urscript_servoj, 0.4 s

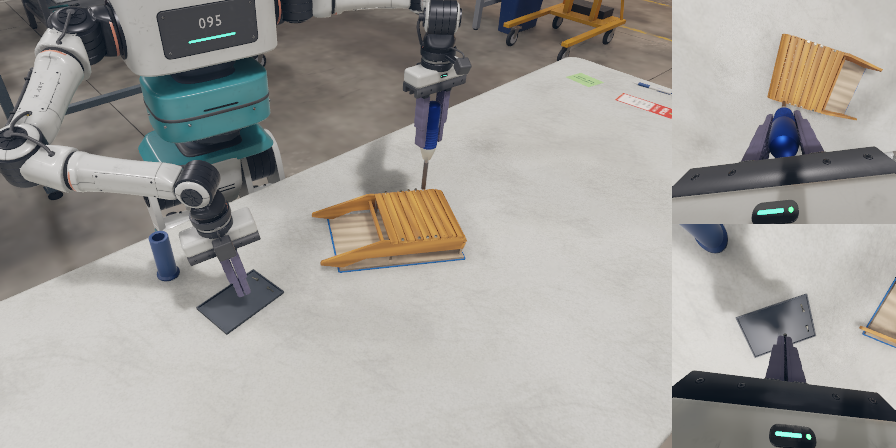R joints 70 34 -81 88 -101 78 -118, 503 -127 54, 2 17 -99, 16 97 17, 2. L joints 88 68 -80 105 -89 98 -141, 435 359 205, 1 0 -100, 3 -100 0, 37. Torso joints 356. Base. Camera 1227 -339 809, -67 39 -63, 51 86 0
servoj([1.2227, 0.5915, -1.4183, 1.5341, -1.7712, 1.3669, -2.0656]) # right
rq_move(252) # right
servoj([1.5435, 1.1882, -1.3988, 1.8338, -1.5521, 1.7081, -2.4615]) # left
rq_move(181) # left
set_torso([0.356])
set_base([0.000, 0.000, 0.0000])

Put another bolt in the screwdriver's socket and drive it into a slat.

servoj([1.1550, 0.6302, -1.3175, 1.6611, -1.7074, 1.2925, -1.5151]) # right
rq_move(255) # right
servoj([1.5359, 1.1913, -1.4029, 1.8351, -1.5559, 1.6964, -2.4643]) # left
rq_move(201) # left
set_base([0.000, 0.000, -0.0005])
